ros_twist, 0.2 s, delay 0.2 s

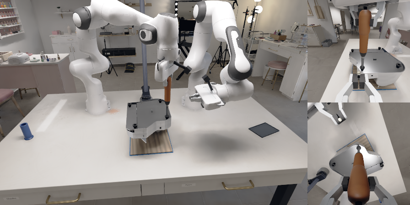R 481 92 371, 1 1 -100, 86 -50 0, 35. L 499 211 286, 0 -99 -11, -100 0 0, 2. Camera 1289 -27 695, -88 6 -47, 7 100 -2

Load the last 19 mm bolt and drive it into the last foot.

right_twist: {linear: {x: 0.000, y: 0.000, z: 0.000}, angular: {x: 0.00, y: 0.00, z: 0.00}}
right_gripper: {position: 0.025}
left_twist: {linear: {x: 0.000, y: 0.000, z: 0.000}, angular: {x: 0.00, y: 0.00, z: 0.00}}
left_gripper: {position: 0.005}
